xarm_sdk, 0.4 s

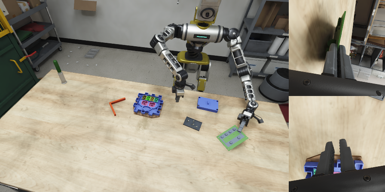R 538 -131 124, 0 1 -100, 98 18 1, 11. L 676 282 50, 84 -45 -29, 18 -26 95, 3. Base. Camera 1384 -214 983, -69 -12 -71, -17 99 0
right.set_servo_cartesian([537.6, -131.4, 124.3, 179.7, -0.3, 100.6])
right.set_gripper_position(88)
left.set_servo_cartesian([675.6, 282.1, 49.7, 106.9, -8.0, 59.2])
left.set_gripper_position(22)
base.move(0.0, 0.0, 0.0)

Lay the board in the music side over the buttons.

right.set_servo_cartesian([534.8, -127.9, 126.3, 178.7, -0.5, 99.8])
right.set_gripper_position(348)
left.set_servo_cartesian([675.6, 282.1, 51.7, 106.9, -8.0, 59.3])
left.set_gripper_position(0)
base.move(0.0, -0.1, 0.0)
